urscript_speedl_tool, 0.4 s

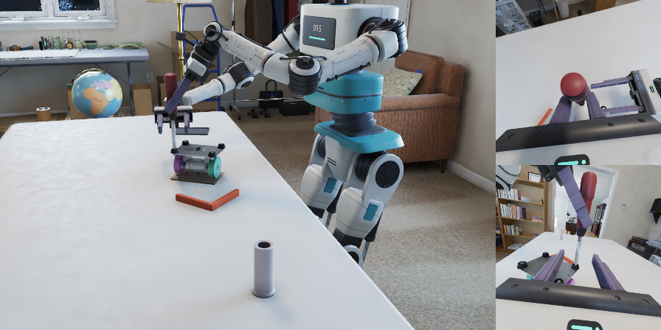R -237 417 1472, 13 8 -99, -99 0 -13, 70. L -237 335 1420, -57 82 -8, -13 0 99, 30. Base. Camera 572, 0 34 94, 100 0 0

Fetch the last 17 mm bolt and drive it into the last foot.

speedl(in_tool([0.000, 0.000, 0.000, 0.00, 0.00, 0.00]), a=5) # right
rq_move(115) # right
speedl(in_tool([-0.004, -0.002, 0.005, 0.00, 0.00, 0.00]), a=5) # left
rq_move(255) # left
set_base([0.000, 0.000, 0.000])
